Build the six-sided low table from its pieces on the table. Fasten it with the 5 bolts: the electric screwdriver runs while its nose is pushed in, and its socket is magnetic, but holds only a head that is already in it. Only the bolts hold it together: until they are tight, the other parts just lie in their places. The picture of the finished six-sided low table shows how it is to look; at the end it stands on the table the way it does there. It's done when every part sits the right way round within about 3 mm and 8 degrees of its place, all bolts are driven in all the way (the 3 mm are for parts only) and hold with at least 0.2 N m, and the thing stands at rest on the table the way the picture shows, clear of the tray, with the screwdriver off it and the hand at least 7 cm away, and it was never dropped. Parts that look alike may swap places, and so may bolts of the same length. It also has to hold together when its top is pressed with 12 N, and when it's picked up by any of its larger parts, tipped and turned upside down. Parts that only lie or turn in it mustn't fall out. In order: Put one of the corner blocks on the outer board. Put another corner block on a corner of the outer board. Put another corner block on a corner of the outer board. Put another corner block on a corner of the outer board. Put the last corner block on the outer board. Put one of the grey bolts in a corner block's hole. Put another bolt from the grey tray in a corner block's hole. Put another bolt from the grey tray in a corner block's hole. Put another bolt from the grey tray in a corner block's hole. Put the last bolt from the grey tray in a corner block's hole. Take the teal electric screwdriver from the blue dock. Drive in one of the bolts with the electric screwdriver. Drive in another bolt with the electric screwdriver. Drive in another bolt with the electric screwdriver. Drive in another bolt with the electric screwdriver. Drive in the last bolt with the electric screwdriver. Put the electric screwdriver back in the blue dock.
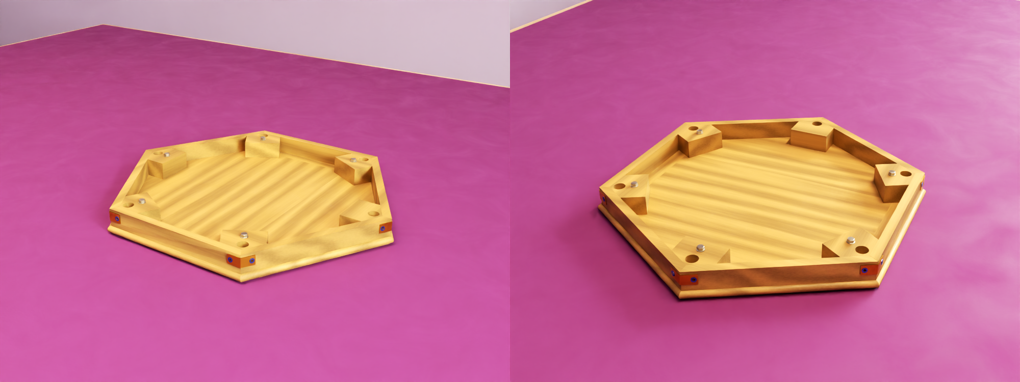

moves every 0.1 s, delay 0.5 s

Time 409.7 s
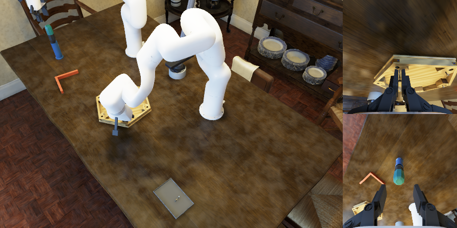C550 R326703591499600500520500598056e432631603 L446757457506592538401500517006e522638467

L500502500
hold
L500501500
L500501500
L500502500
hold
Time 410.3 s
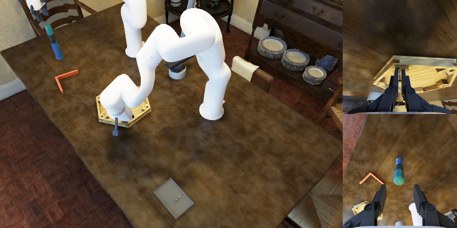C550 R326703591499600500520500598056e432631603 L446758457506592538401500517006e521639467

L500501500
hold
hold
hold
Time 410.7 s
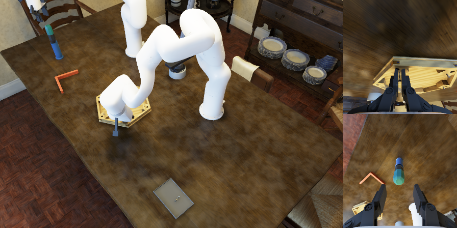C550 R326703591499600500520500598056e432631603 L446759457506592538401500517006e521639466

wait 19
L500500500500500500515
L500500500500500500507
hold
hold
hold
hold
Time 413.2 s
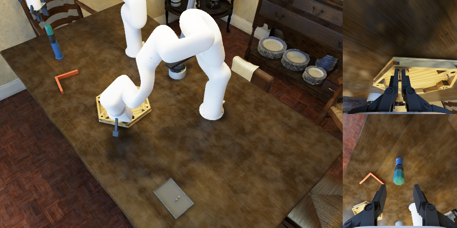C550 R326703591499600500520500598056e432631603 L446759457506592538401500517006e521639466

hold
hold
hold
hold
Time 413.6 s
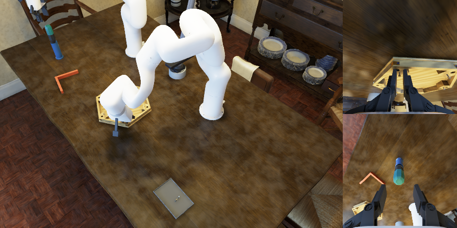C550 R326703591499600500520500598056e432631603 L446759457506592538401500517013e521639466

hold
hold
hold
hold
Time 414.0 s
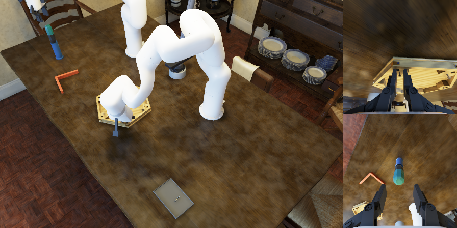C550 R326703591499600500520500598056e432631603 L446759457506592538401500517013e521639466

hold
hold
hold
hold
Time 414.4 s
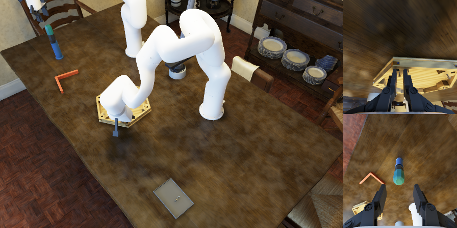C550 R326703591499600500520500598056e432631603 L446759457506592538401500517013e521639466

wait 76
L500499500
L500491500
L501483498499500501504
L508478488494500505500
L520479478489501508500
L527481467484503512500
R500500500 L532486462481504514500
L534491460481505515500
L533491459482505515505
